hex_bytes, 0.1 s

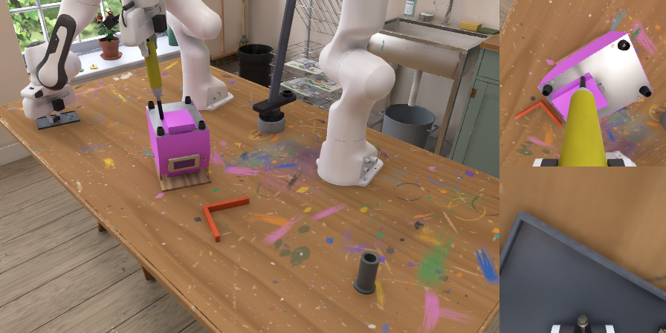R -736 720 1465, 0 100 0, 49 0 87, 11. L -259 339 1097, 6 100 2, 21 -3 98, 34. Camera 735, 0 54 84, 100 0 0

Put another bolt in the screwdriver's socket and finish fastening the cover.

800801800800800800DD7800800800800800800FFF
